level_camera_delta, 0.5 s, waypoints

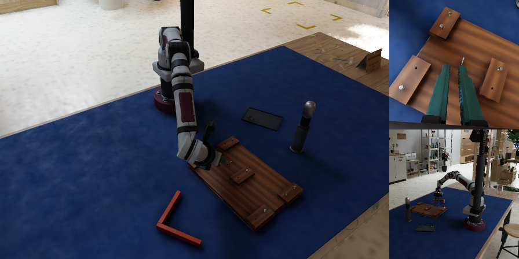R 86 684 651, 39 73 56, 86 -7 -51, 12. Camera 741, 0 65 76, 100 -1 0

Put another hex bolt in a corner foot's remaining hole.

R499508487522528491500
